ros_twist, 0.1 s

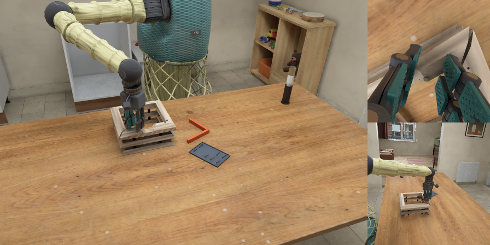R 693 -548 136, 0 0 -100, -80 -60 0, 31. Base. Camera 1705 -862 816, -74 39 -54, 46 89 1

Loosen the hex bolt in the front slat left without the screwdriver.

twist: {linear: {x: 0.000, y: 0.000, z: 0.000}, angular: {x: 0.01, y: 0.00, z: 0.17}}
gripper: {position: 0.028}
cmd_vel: {linear: {x: 0.000, y: 0.000}, angular: {z: 0.00}}
